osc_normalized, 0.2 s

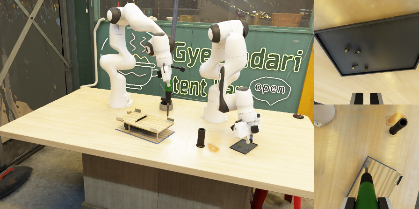R 362 102 304, -4 24 -97, 98 19 1, 30. L 438 580 60, 19 26 -95, -80 60 0, 9. Camera 1814 463 717, -90 -27 -34, -29 96 3

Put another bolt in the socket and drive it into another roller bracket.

[0.000, -0.005, -0.030, 0.000, 0.000, 0.000, 1.00, 0.008, 0.012, -0.063, 0.000, 0.000, 0.028, 0.76]
